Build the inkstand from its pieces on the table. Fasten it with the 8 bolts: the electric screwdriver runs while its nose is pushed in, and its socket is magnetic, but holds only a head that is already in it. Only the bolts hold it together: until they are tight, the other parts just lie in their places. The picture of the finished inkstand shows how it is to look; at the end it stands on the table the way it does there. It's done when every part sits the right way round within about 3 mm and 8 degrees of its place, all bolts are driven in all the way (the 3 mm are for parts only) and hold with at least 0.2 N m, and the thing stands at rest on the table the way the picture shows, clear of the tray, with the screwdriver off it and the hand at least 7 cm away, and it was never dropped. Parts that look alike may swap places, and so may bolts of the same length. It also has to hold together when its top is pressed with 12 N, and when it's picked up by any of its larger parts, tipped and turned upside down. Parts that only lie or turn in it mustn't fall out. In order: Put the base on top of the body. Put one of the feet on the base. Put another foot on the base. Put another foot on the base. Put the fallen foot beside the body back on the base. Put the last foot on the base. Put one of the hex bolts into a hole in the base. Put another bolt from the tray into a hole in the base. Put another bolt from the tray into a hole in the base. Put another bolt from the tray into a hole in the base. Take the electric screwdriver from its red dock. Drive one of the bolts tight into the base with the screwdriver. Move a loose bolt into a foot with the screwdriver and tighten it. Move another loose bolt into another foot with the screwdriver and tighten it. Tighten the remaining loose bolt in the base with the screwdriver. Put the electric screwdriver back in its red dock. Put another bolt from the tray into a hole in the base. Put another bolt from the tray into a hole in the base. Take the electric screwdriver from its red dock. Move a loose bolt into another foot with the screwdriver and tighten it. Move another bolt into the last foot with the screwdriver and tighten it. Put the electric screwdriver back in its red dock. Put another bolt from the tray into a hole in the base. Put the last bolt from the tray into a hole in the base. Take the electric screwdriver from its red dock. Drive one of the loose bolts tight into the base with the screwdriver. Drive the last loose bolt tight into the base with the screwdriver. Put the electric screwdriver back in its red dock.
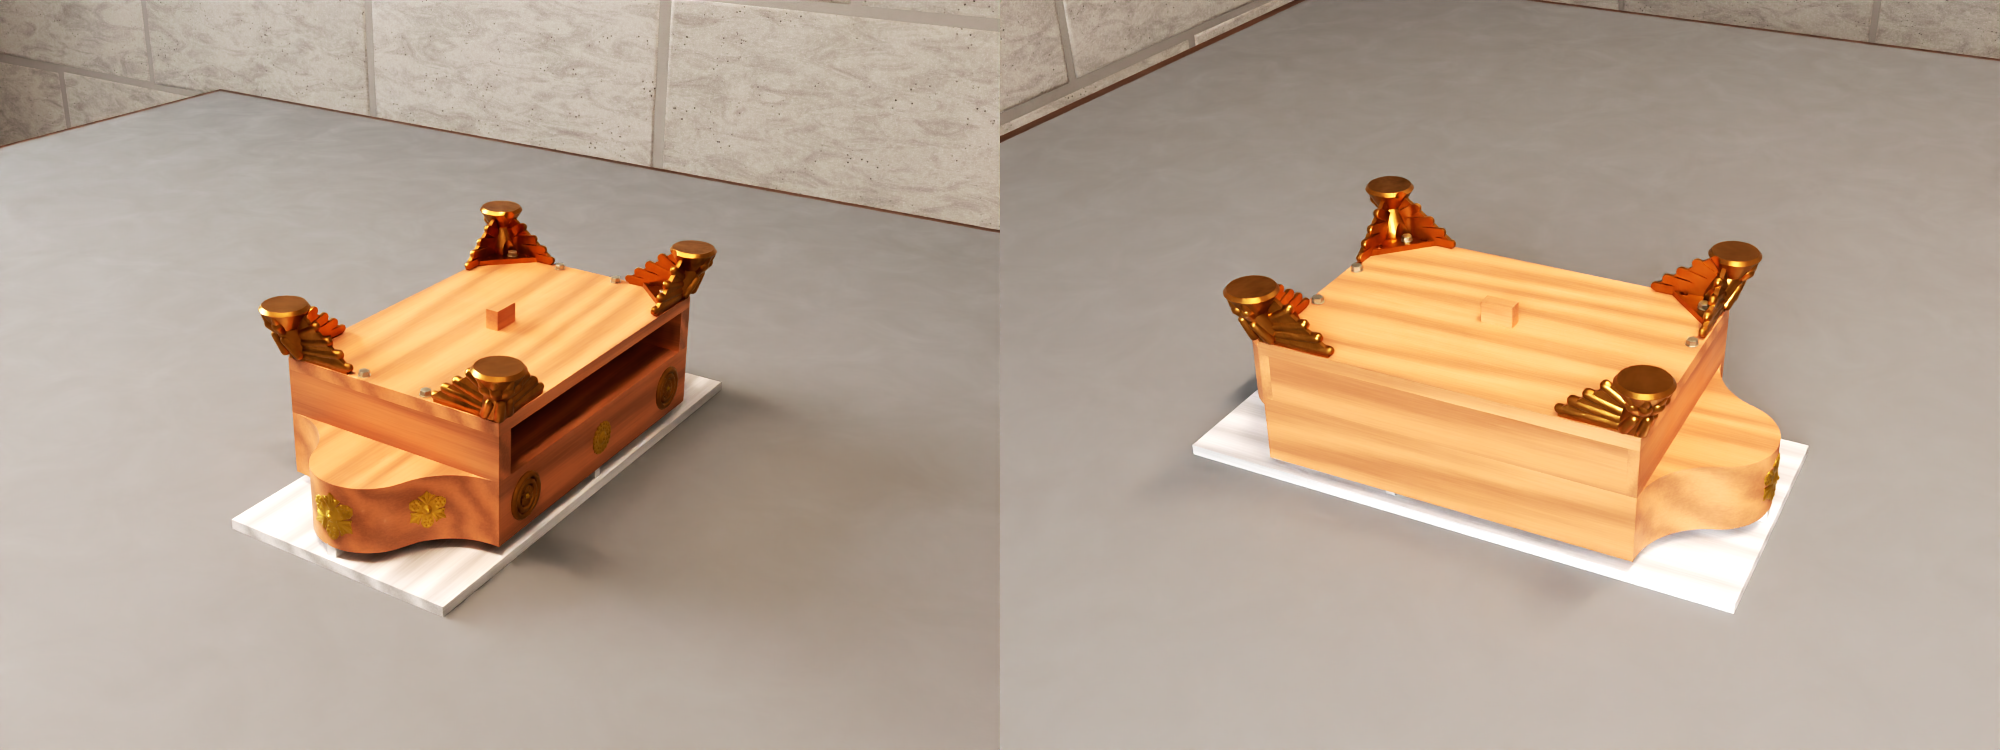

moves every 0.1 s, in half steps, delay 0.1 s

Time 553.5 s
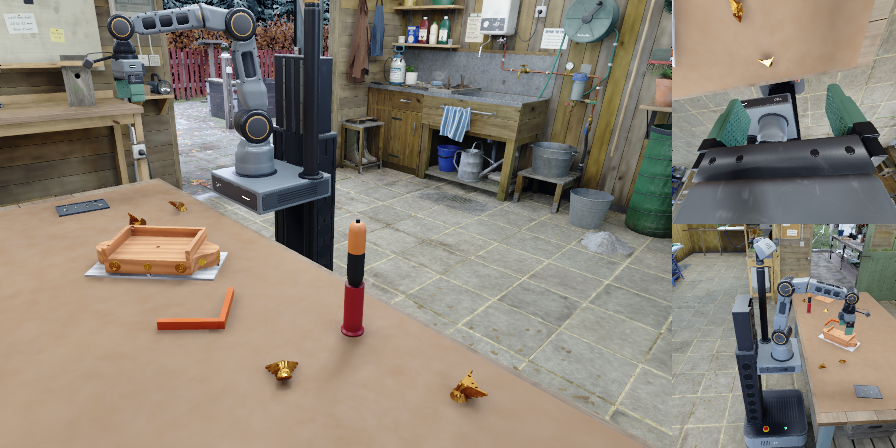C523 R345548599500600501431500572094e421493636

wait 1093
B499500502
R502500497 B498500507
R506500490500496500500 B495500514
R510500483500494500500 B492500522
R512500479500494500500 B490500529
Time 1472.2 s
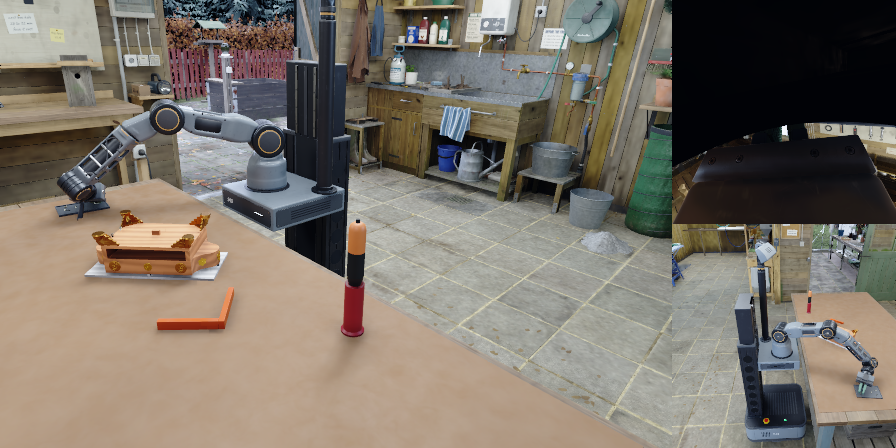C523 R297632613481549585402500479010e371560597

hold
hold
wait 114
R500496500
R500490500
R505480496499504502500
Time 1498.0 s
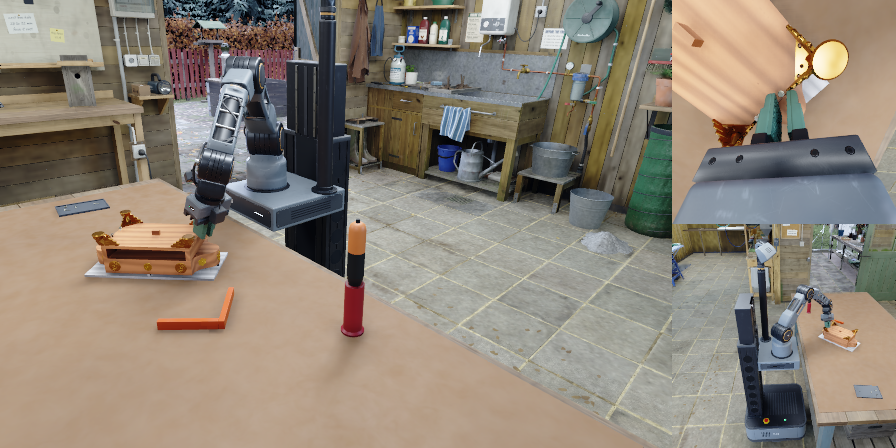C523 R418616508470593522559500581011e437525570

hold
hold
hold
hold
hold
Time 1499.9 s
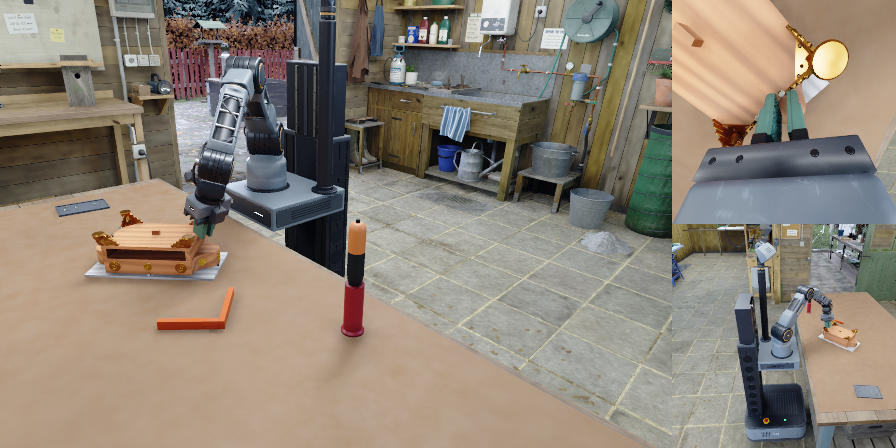C523 R418616508470593522559500581011e437525570

hold
hold
hold
hold
hold
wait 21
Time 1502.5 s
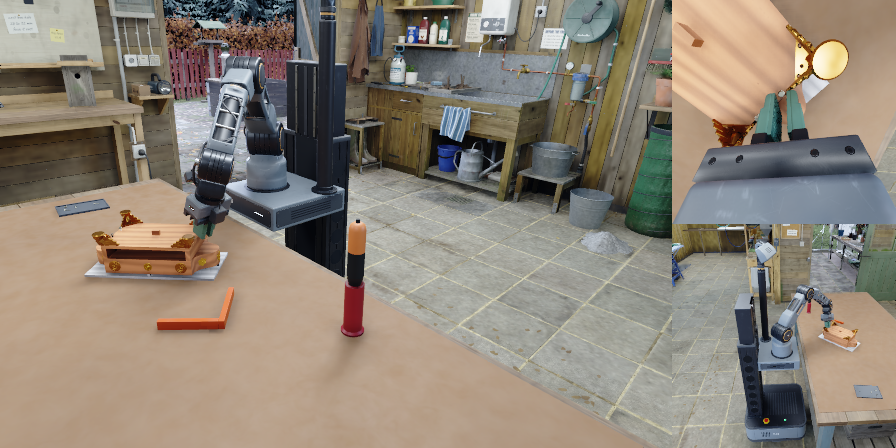C523 R418616508470593522559500581011e437525570

hold
hold
hold
hold
hold
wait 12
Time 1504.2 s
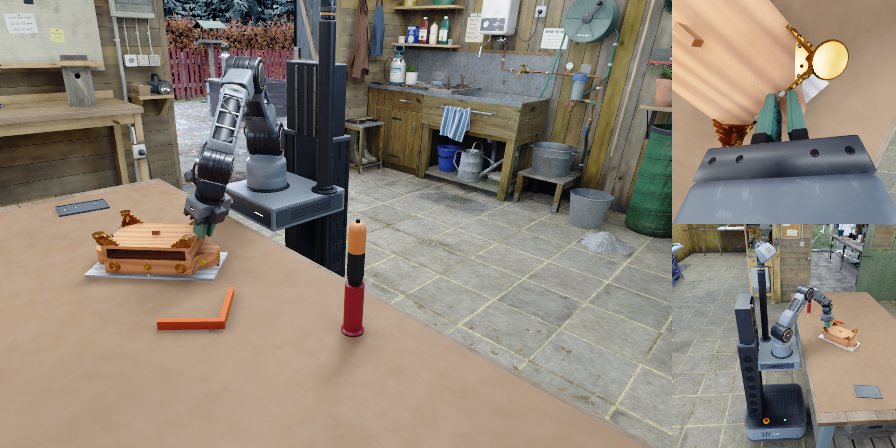C523 R418616508470593522559500581011e437525570

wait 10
R500496500
R499488502
R497476505
R496462511500498500500
R490446520500496500500
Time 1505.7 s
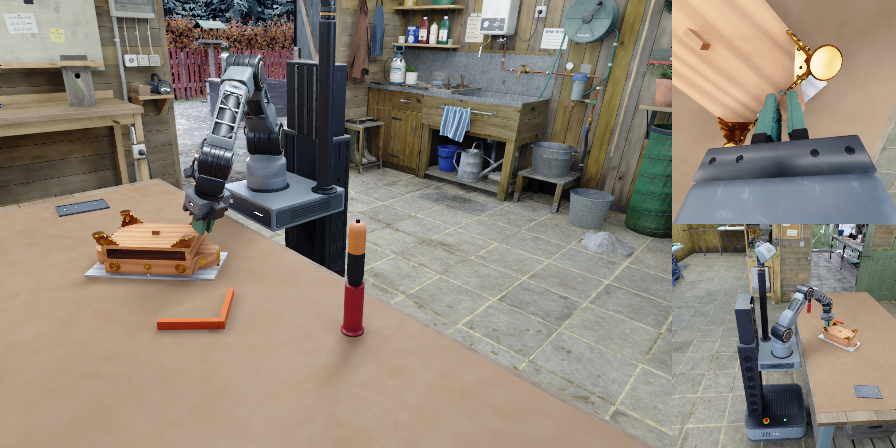C523 R417612509470593522559500581011e437524571

R486434531499492497500
R480426544499490497500
R478420557499488497500
R476418563498488496500
R473420568499486495500
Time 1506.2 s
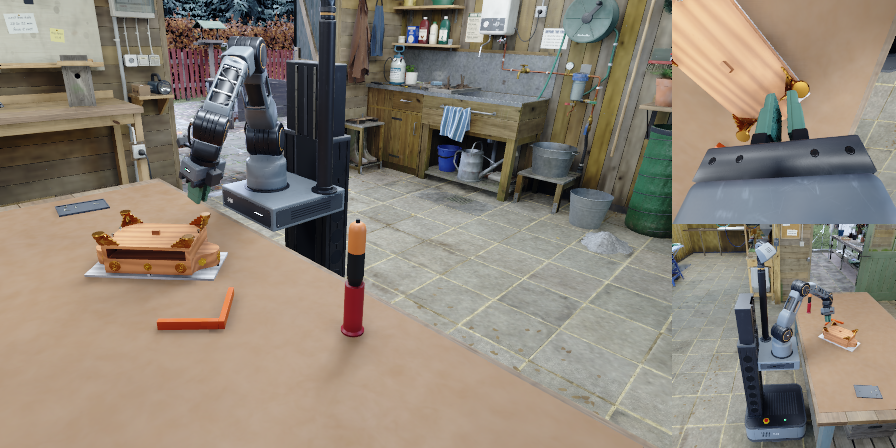C523 R412592521471594517551500586011e436511589

R472422570500486496500
R473422572499486497500
R471424576498486496500
R470428577499484495500
R470434577500484496500
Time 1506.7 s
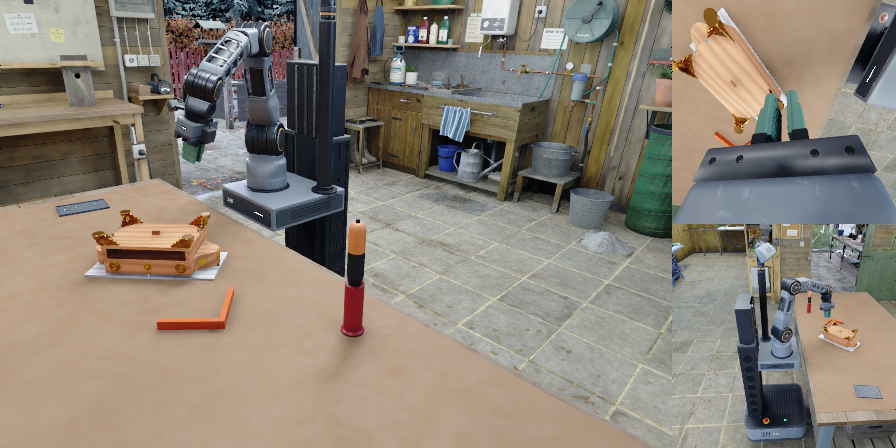C523 R405572540473596512539500592011e438502614

R472440574500484496500
R475450564499486497500
R480460553499488497500
R486474536
R491486523501496498500
